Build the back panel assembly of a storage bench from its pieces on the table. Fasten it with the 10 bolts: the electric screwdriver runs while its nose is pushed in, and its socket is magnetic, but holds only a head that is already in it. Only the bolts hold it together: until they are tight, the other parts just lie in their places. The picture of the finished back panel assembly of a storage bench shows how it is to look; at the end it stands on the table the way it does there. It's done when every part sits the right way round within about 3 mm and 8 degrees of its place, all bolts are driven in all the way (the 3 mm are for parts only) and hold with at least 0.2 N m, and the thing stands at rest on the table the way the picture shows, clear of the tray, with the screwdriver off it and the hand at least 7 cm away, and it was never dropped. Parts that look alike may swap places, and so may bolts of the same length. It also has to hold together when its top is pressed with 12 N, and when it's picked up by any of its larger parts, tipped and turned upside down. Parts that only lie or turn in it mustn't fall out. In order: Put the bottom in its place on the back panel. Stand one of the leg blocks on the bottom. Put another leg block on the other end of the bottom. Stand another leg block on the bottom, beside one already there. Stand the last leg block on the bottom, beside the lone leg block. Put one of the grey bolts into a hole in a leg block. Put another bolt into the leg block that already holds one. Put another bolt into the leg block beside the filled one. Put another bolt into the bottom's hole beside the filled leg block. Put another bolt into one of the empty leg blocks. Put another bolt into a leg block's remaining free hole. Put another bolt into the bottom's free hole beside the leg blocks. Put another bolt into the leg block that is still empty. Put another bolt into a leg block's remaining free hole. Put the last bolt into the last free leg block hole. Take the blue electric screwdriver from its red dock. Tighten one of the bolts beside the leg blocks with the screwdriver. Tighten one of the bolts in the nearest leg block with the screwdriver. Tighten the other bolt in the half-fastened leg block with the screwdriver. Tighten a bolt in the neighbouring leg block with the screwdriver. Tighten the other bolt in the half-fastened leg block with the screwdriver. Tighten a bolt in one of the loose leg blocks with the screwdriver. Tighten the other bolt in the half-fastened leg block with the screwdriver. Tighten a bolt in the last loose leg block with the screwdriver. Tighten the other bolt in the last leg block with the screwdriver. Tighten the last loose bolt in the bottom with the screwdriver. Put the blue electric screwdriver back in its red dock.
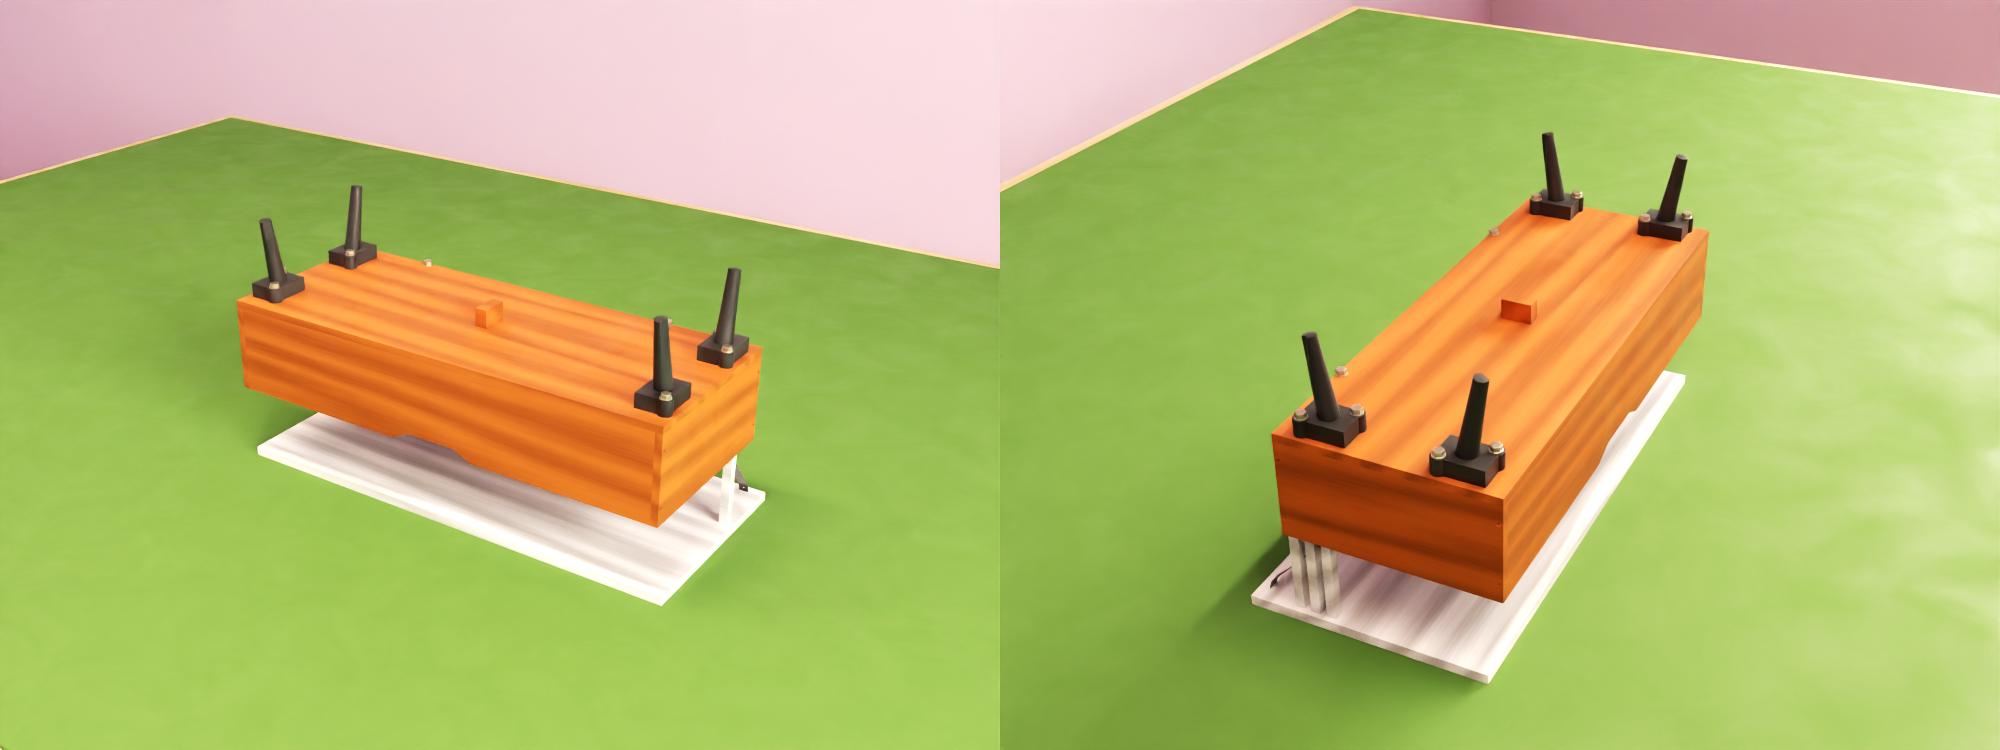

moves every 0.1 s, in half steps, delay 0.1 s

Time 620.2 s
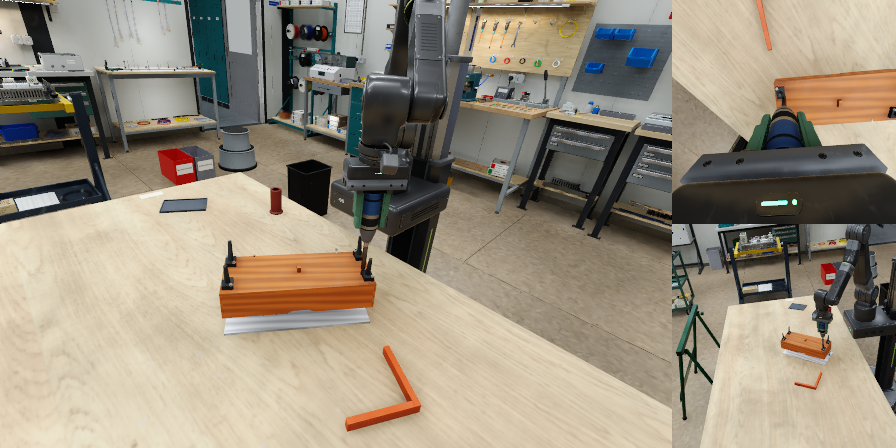C528 R521578397500600500402500481036e540448453

R498506501
hold
hold
hold
hold
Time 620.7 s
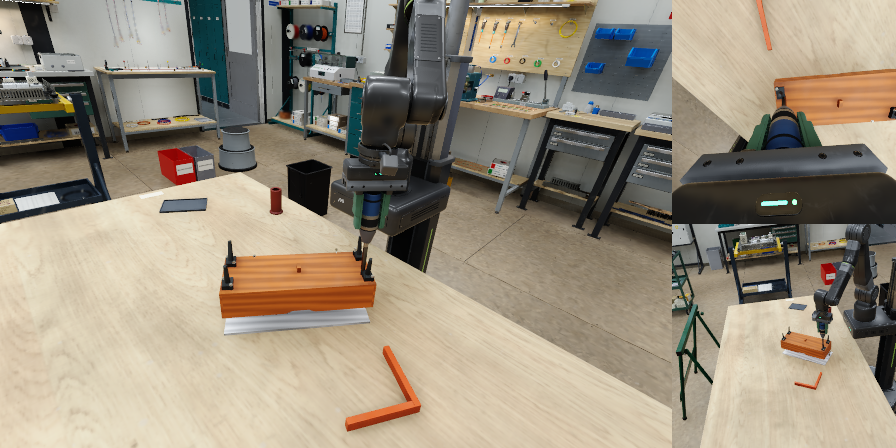C528 R521579397501600500402500481036e540448452

hold
R498506501
hold
hold
hold
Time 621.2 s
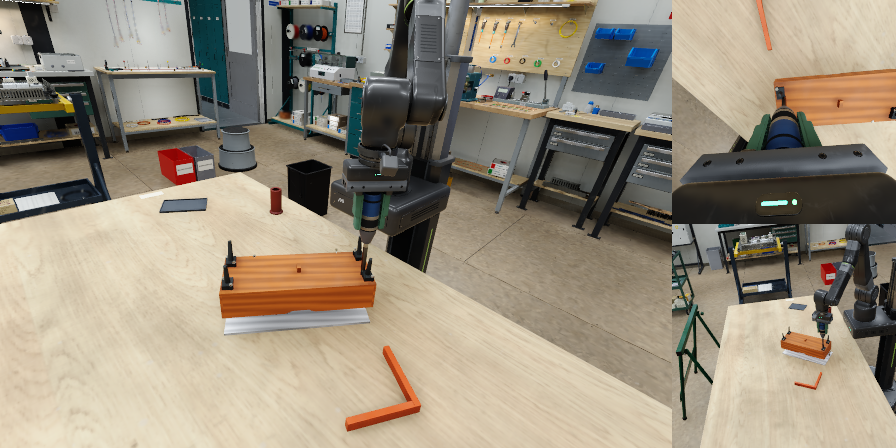C528 R521579397501600500402501481036e540448452

hold
R498506501
hold
hold
hold
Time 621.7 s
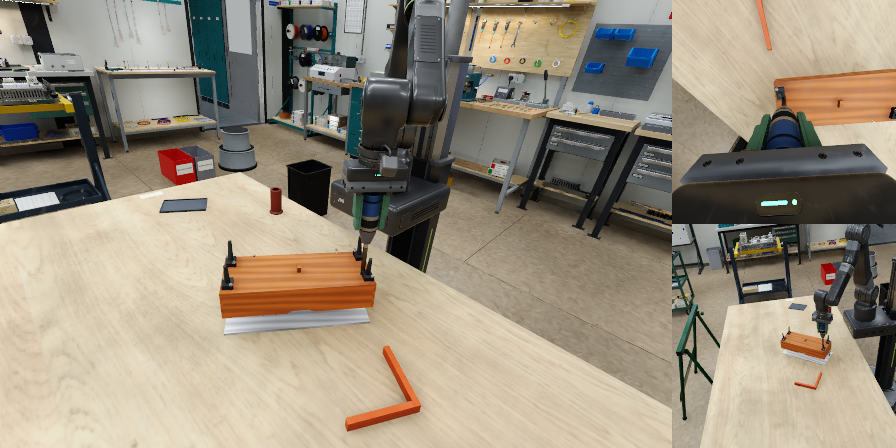C528 R521579397501600500402501481036e540449452

hold
hold
hold
hold
R498506501
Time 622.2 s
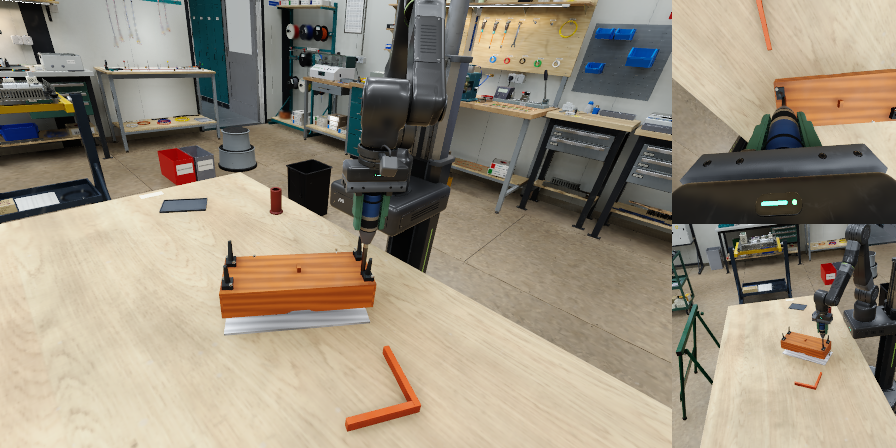C528 R521579397501600500402501481036e540449452

hold
hold
hold
hold
hold
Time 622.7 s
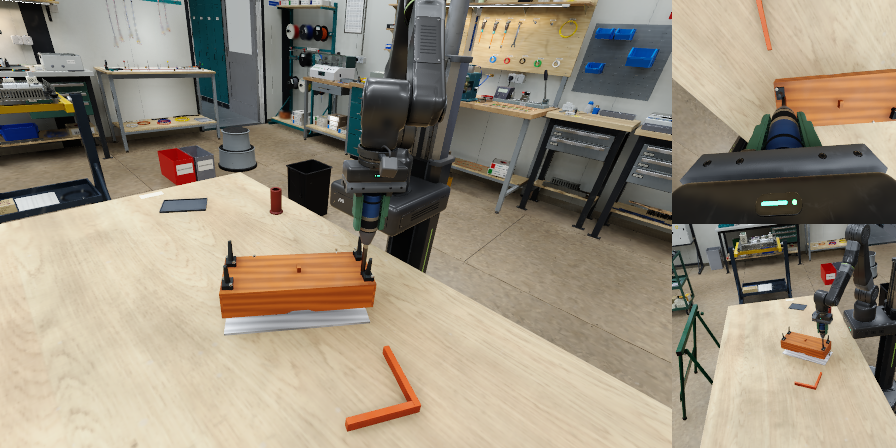C528 R521579397501600500402501481036e539449452

hold
hold
R498506501
hold
R498504501
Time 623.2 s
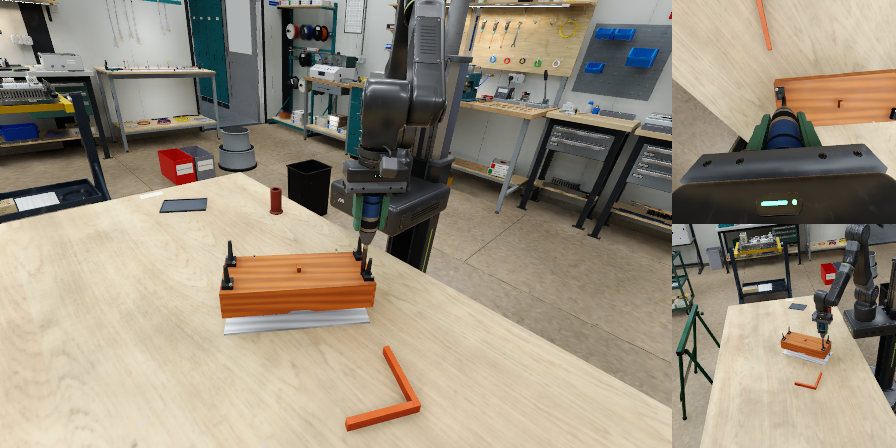C528 R521580397501600500402500480036e540449451

hold
hold
hold
hold
hold
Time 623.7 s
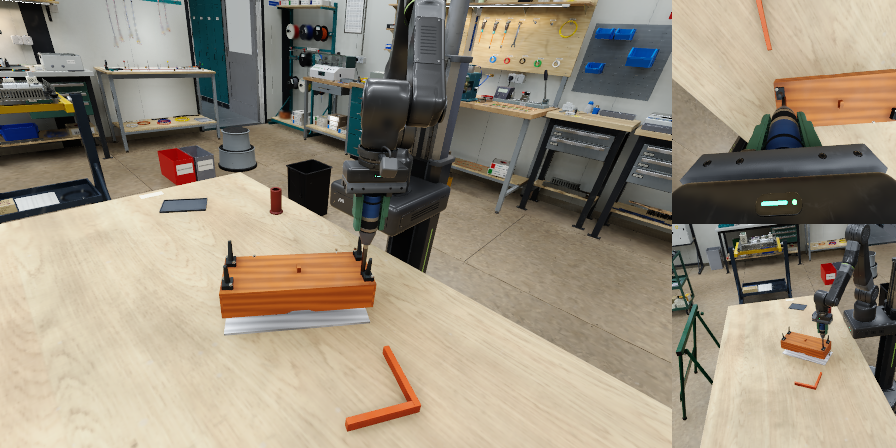C528 R521580397501600500402500481036e540449451

hold
hold
hold
hold
hold
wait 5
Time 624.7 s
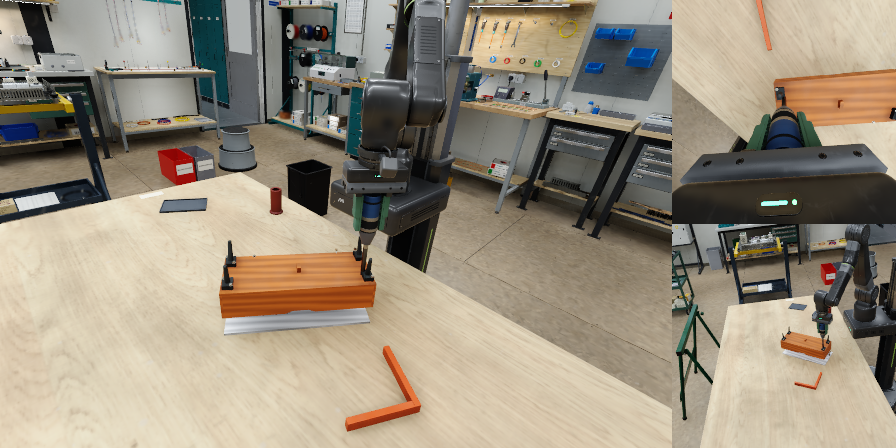C528 R521580397501600500402500481036e540449451

hold
hold
hold
hold
hold
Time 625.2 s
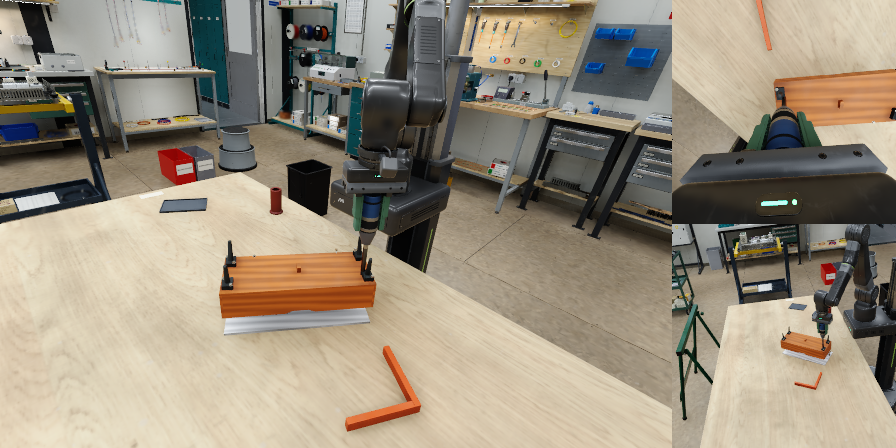C528 R521580397500600500402500481036e540449451

hold
hold
hold
hold
hold
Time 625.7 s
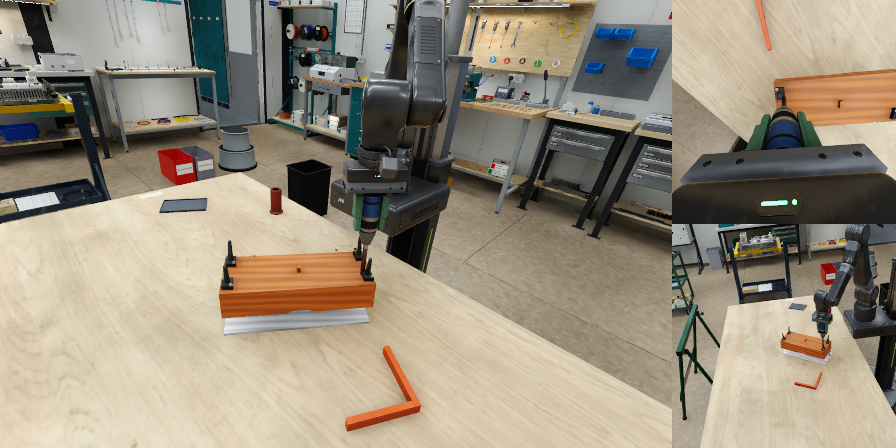C528 R521580397500600500402500481036e540449451

hold
hold
hold
hold
hold
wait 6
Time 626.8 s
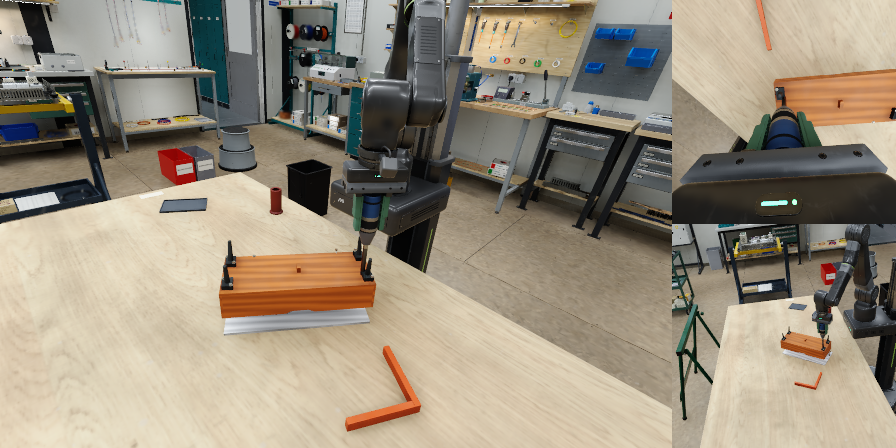C528 R521580397500600500402500481036e540449451

hold
hold
hold
hold
hold
hold
